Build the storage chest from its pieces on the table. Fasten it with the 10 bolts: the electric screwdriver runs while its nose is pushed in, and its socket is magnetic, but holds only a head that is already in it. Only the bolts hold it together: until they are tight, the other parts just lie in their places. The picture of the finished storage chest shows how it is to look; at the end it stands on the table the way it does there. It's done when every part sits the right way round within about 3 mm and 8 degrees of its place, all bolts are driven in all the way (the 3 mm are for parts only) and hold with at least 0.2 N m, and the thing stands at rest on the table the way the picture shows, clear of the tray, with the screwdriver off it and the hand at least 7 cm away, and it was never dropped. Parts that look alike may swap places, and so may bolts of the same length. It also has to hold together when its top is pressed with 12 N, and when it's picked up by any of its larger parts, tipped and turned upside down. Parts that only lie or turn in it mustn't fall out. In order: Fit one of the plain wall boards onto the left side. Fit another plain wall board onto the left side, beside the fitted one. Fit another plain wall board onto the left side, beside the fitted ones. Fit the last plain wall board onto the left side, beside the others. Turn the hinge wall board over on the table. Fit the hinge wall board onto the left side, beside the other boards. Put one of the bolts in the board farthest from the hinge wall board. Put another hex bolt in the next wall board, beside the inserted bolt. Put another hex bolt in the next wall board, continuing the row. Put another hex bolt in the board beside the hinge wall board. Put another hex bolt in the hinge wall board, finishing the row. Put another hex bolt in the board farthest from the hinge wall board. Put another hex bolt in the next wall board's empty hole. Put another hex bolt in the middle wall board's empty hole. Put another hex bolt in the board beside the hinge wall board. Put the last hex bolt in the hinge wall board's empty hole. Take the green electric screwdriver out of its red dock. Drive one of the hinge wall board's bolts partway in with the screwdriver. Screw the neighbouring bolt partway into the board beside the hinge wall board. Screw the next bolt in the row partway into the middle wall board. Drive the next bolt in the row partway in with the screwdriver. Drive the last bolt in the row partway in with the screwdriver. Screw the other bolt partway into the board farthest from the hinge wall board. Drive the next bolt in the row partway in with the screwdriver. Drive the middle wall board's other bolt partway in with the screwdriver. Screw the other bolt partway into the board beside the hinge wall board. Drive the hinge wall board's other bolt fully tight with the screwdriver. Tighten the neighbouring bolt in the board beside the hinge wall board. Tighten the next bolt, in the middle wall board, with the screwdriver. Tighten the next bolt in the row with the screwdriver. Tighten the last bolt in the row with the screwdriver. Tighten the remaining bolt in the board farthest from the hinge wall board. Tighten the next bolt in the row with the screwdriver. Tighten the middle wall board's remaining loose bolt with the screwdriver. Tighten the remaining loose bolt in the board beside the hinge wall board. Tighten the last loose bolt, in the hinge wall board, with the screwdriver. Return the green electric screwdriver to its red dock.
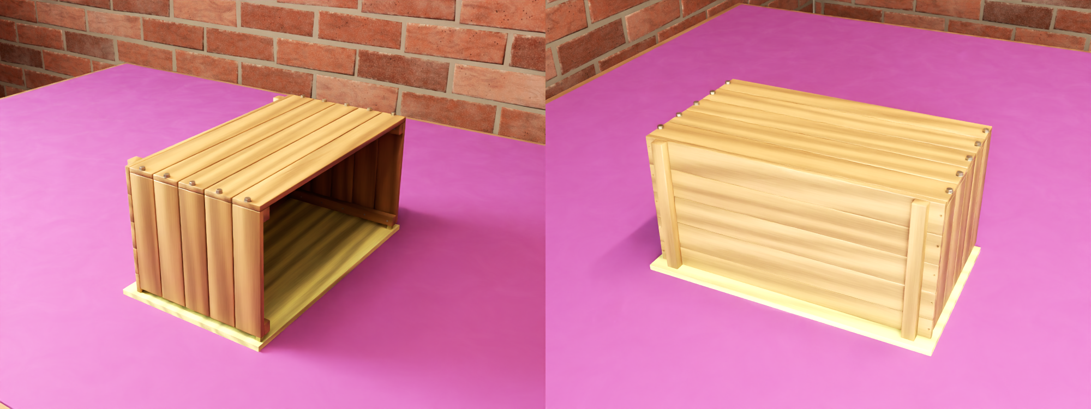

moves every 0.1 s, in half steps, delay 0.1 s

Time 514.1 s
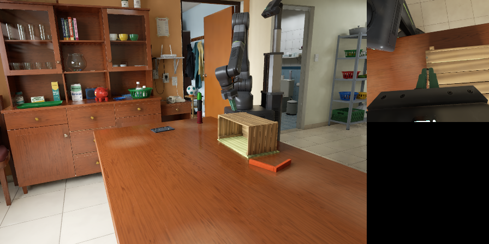C513 R580572604533594512534500406006e594442641

R500508503
R500506503
hold
hold
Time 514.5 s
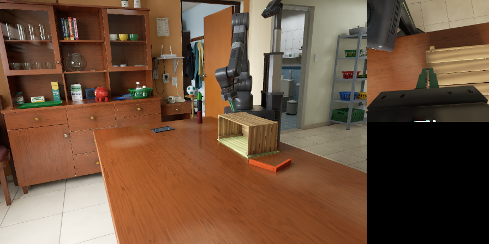C513 R580573604533594512534500406006e594442640

hold
R500500500
R501502501499498499500
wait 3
R501500501
R501502501
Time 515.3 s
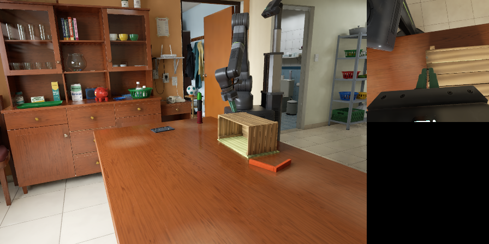C513 R580574604533594512534500406006e593442640

hold
R500500503
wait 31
R501502501
R501502501500500500514
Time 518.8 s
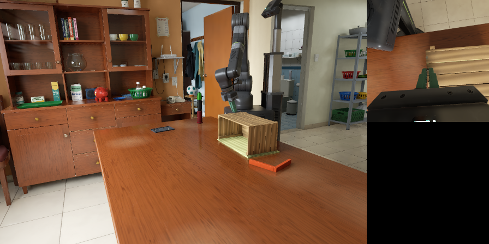C513 R580574604533594512534500406006e593443640

hold
R501500501
hold
hold
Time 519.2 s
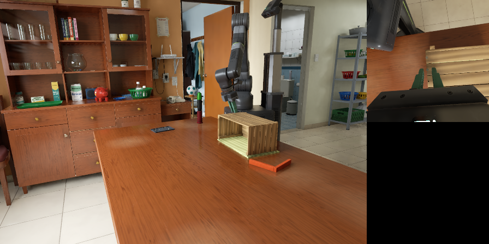C513 R580574604533594512534500406020e593443639

hold
hold
hold
hold
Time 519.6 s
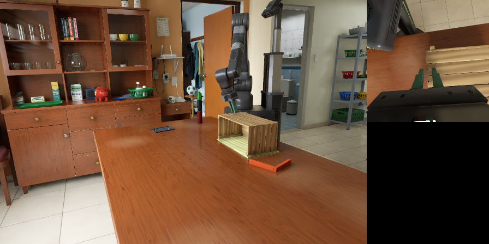C513 R580574604533594512534500406020e593443639

hold
hold
hold
hold
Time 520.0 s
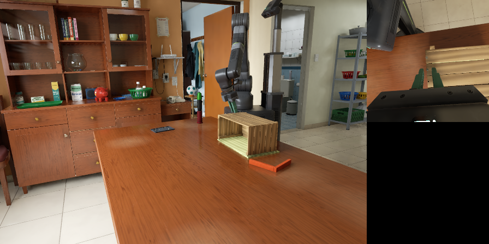C513 R580574604533594512534500406020e593443639

hold
hold
hold
hold
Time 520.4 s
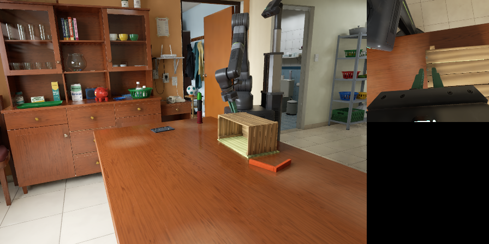C513 R580574604533594512534500406020e593443639

hold
hold
hold
hold
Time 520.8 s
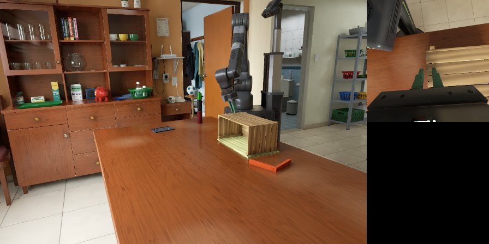C513 R580574604533594512534500406020e593443639

hold
hold
hold
hold
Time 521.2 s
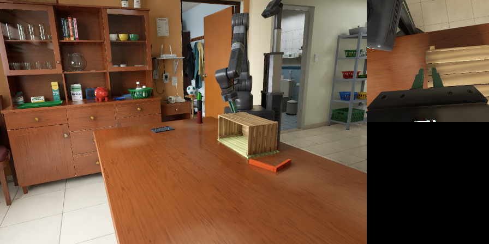C513 R580574604533594512534500406020e593443639

hold
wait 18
R499496501
R497490503
R489486509501502504500
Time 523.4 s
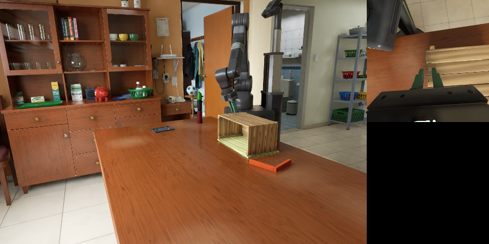C513 R580573604533594512534500406020e593442640

R473486513506506508500
R451492521511508514500
R425500533516512521500
R408508541520514525500
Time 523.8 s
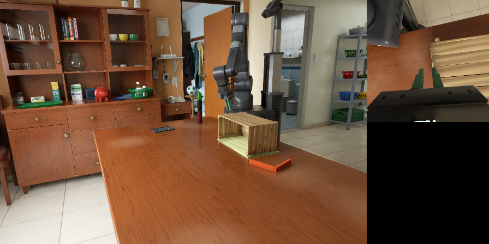C513 R569572609524595517528510404020e591442642

R400512544521516530500
R397512544521516532500
R397508544520514534500
R397506547518514532500
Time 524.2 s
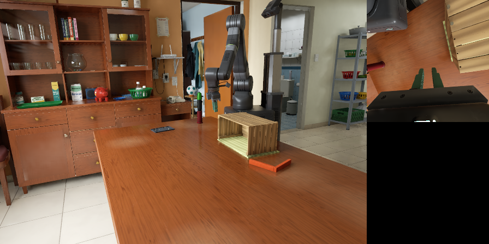C513 R544574619503595532509532406020e584445639

R397502547517514534500
R397500547516512535500
R397500550516510535500
R395500551517510537500
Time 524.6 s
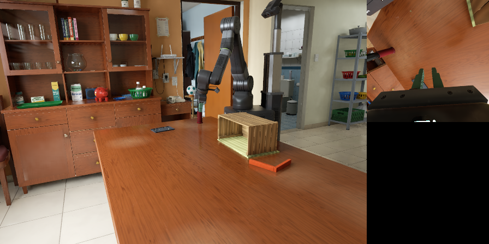C513 R524575628486589543493542409020e575449637

R393498548513510538500
R395498546511508540500
R401498546511506540500
R401500543509504540500
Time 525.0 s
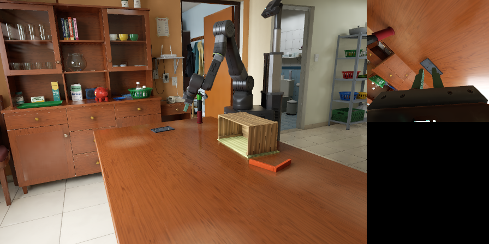C513 R498574639463576553472546415020e564454637

R398502546506502540500
R398506546503498540500
R400512544500496540500
R401522543497492540500
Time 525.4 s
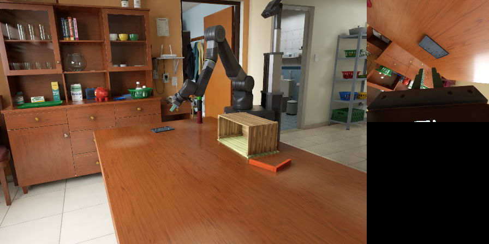C513 R478576648446564555461539416020e551461640

R407534540493488538500
R420546538486486534500
R436558536480482528500
R456572533476480521500
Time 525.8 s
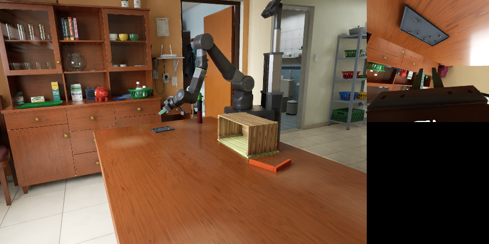C513 R459588657425551541463518409020e533472651

R476586533473480513500
R492588525475482506500
R503580517480486500500
R507560510486492497500
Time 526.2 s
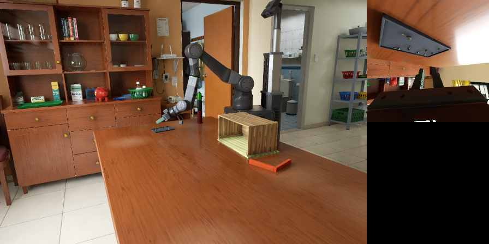C513 R456604661419553525472503404020e520484664

R506534503493496499500
R504516501
hold
hold
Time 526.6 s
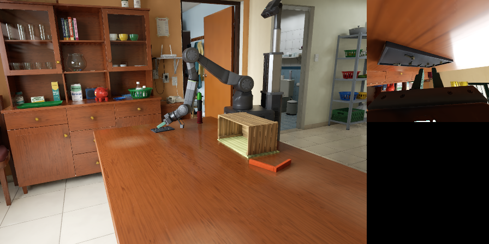C513 R457609662419555522474500403020e518488666

hold
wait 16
R500498500500500500492
R501500499
hold
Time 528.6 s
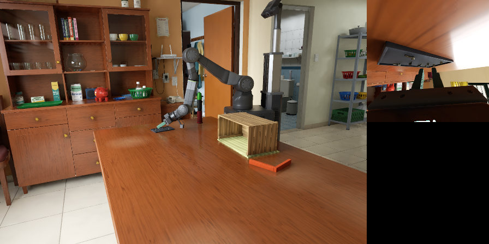C513 R457609662419555522474500403020e518488666

R504504499
R503508497
R501510499
R501512499
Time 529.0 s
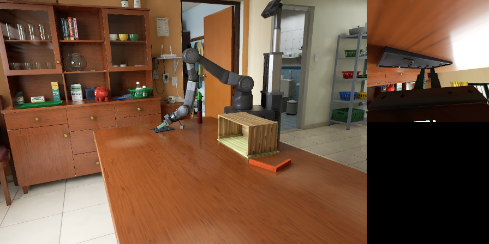C513 R457611661419555522474500403012e517490665

R501510499
R501506499
R501502501500500500488
R501502501
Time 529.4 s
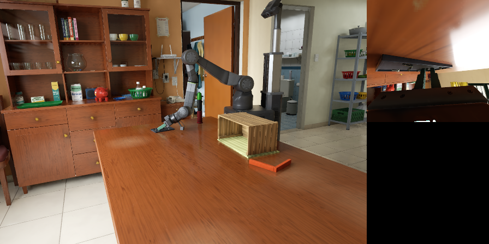C513 R457612661419554522474500403012e516491665

hold
hold
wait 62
R501498501
R501492501
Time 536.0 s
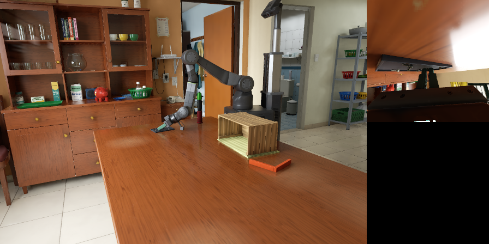C513 R457612661419554522474500403006e516491665

R500476500501502501500
R494456497506504503500
R493434490513506501500
R494414486520512500500
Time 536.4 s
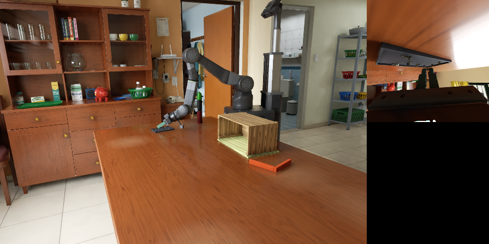C513 R456606660419553525472503404006e521484662

R504404484524516499500
R516406484525520494500
R535414482525522486500
R557424477523522477500
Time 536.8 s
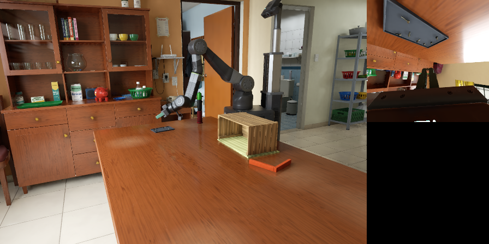C513 R458586657425550544461521410006e534472649

R576440471517518472500
R590456466511514466500
R599470463504512462500
R602482463498508459500
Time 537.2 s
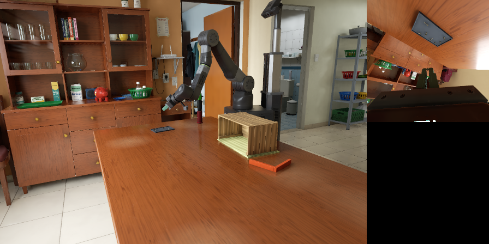C513 R475574650444559557458539418006e551461640

R602490460496504459500
R600494456496500459500
R600498453493498459500
R599500452489496460500
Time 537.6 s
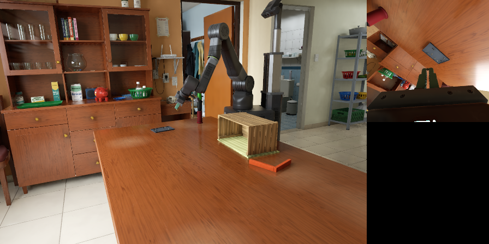C513 R496572640465575556471548417006e564454637

R599500452486492460500
R600500453484490462500
R600498453484490465500
R600498453483490463500
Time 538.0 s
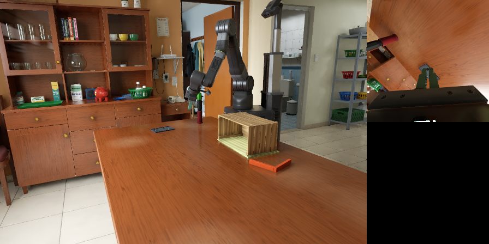C513 R518572629484588546490545411006e575449638

R600498453483488463500
R599494452482486465500
R596490452480486466500
R595486453479486468500
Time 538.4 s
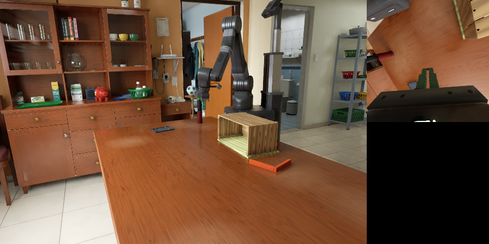C513 R542571616506595531512530405006e583445640

R596486454479484468500
R596484454477484469500
R590486457477484472500
R576492466482486476500
